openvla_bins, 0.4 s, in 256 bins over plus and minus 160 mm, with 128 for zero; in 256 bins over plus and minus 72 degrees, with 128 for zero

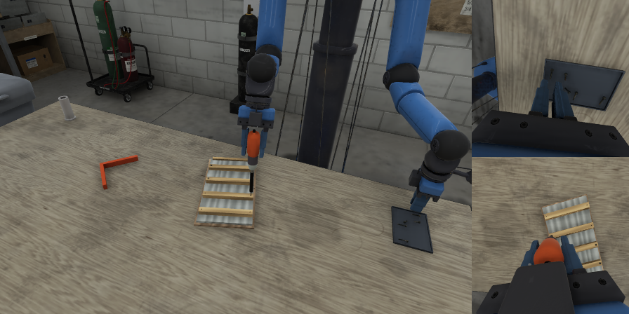R 47 -15 843, -9 96 26, -99 -12 11, 39. L 523 138 876, 4 74 67, -41 62 -67, 12. Base. Camera 665, 1 -82 -58

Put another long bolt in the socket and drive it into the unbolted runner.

129 134 130 128 128 128 3 128 128 128 128 128 128 34 128 128 128
